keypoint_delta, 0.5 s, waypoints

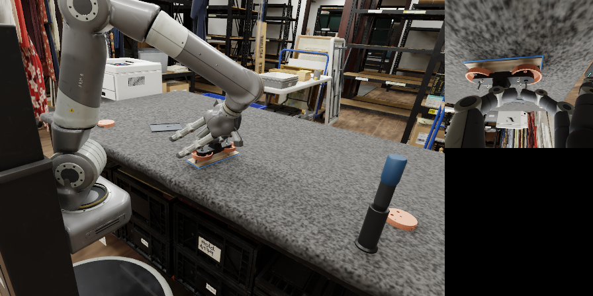R -21 348 849, -33 79 51, -84 0 -54, 4, tips 0 -15 158, 30 123 159, 0 13 160, -30 125 157. Base. Camera 427, 3 40 92, 100 -7 0

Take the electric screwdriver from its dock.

R500418500497499498504499503t500500500i500502498m500500500r500500500
